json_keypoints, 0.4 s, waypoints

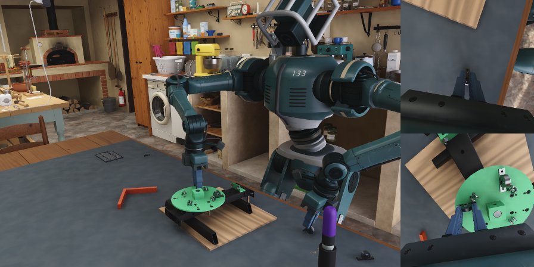R 457 -93 105, -1 0 -100, 38 92 0, 21. L 298 235 35, 1 -33 -94, -100 -3 0, 10. Base. Camera 1096 737 584, -60 -75 -28, -77 63 -5
{"right": {"points": [457.6, -92.5, 224.7, 448.7, -111.6, 104.8, 464.5, -73.8, 104.6]}, "left": {"points": [296.2, 273.9, 148.8, 282.8, 234.0, 35.4, 312.6, 235.1, 35.5]}, "base": [0.0, 0.0, 0.000]}

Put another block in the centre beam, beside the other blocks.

{"right": {"points": [458.6, -92.9, 222.7, 445.5, -118.4, 102.9, 467.7, -67.0, 102.6]}, "left": {"points": [295.8, 273.7, 148.9, 287.9, 234.3, 35.4, 307.9, 234.8, 35.6]}, "base": [0.0, -0.2, 0.000]}
